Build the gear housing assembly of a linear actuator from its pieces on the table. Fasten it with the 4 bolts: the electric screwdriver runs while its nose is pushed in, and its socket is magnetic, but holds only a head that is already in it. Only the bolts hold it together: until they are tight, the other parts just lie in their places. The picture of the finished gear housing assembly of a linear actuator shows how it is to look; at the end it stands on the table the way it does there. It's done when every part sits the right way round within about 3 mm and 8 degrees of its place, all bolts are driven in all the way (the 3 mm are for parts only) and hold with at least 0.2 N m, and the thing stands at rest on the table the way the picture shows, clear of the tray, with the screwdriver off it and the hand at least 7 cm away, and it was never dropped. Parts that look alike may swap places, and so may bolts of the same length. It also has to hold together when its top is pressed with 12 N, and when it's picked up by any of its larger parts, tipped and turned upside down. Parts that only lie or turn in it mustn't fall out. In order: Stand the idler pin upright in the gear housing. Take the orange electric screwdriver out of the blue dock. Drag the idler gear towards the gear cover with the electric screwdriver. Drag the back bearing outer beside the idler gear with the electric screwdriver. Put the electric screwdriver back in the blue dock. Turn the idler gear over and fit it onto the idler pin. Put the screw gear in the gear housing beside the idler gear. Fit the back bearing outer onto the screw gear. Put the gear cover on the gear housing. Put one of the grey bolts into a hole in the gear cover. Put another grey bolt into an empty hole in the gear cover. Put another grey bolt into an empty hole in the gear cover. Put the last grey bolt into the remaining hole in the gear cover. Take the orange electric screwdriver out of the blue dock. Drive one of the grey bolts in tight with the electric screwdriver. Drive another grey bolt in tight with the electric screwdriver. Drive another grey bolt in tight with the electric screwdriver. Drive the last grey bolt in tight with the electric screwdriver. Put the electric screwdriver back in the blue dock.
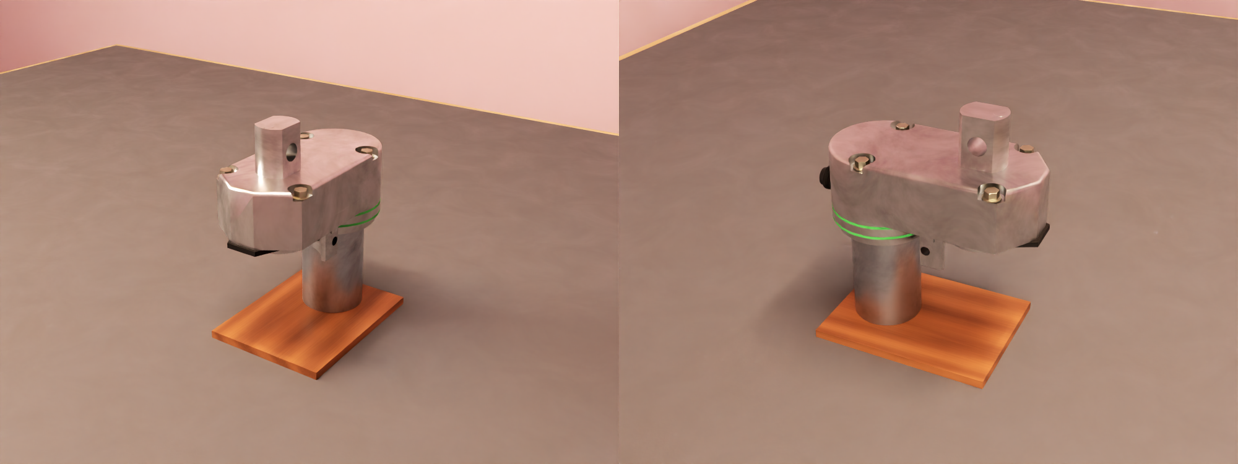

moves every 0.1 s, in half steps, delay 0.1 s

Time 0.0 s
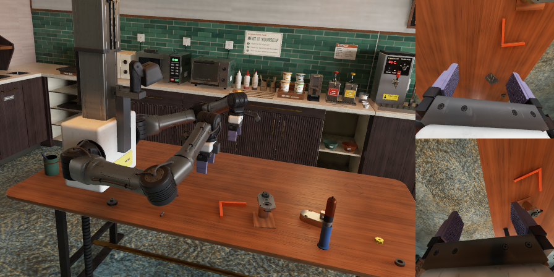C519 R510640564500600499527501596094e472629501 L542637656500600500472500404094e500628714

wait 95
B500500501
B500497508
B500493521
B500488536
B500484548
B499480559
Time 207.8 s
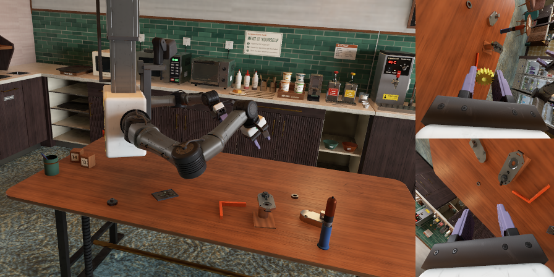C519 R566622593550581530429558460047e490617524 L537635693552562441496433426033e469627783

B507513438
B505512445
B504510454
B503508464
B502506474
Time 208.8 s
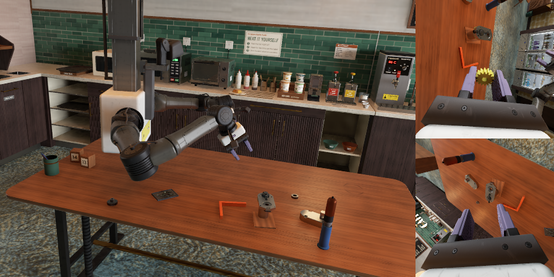C519 R544622562556581515421558481047e454617517 L544635665534562429476433430033e504627771

B502508464
B502511455
B502512447
B502514439
B502516433
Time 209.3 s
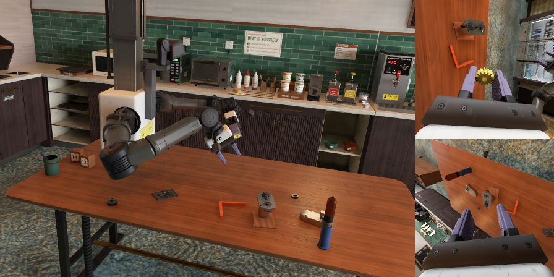C519 R530622549558581507419558492047e434617517 L545635652524562425467433434033e520627762

B501518427
B500519423
B499520419
B498520418
B497520418
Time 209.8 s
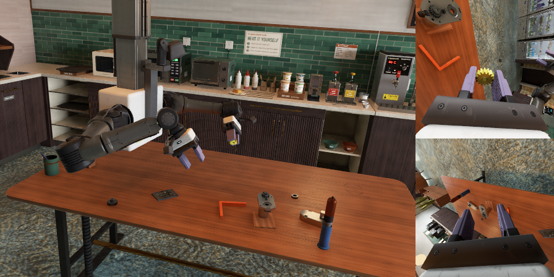C519 R497622532557581491420558514047e395617526 L538635627503562422450433445033e543627740

B495519418
B494519420
L498500501 B494518424
B493516429
B493513434
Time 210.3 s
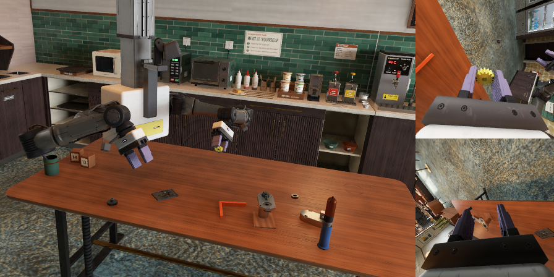C519 R453622525552581475427558537047e355617549 L521635604480562425436433462033e559627710

B494512441
B494510449
B494508458
B495506467
B497504476
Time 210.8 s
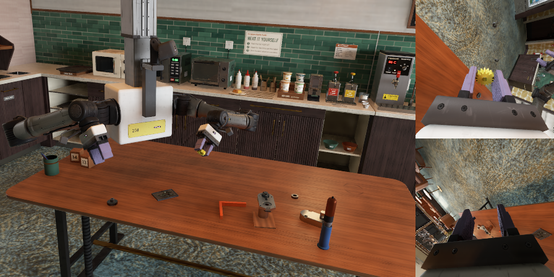C519 R421622528546581464436558551047e330617572 L503635591465562430430433476033e562627688

B498502487
hold
hold
hold
hold
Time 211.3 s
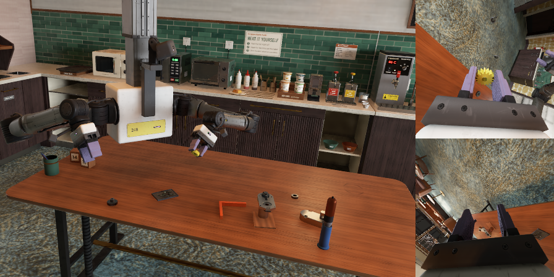C519 R414622530544581462439558554047e325617578 L499635589461562432429433479033e562627683

hold
hold
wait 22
L502502499
L513508501503502497500
L530518500506504493500
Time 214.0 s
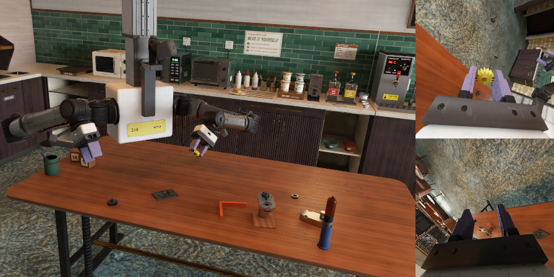C519 R414622530544581462439558554047e325617578 L499635589461562432429433479033e562627683

L553528497508504488500
L571540498511506485500
L585546501515510479500
L593550504518512477500
L596548505520514474500
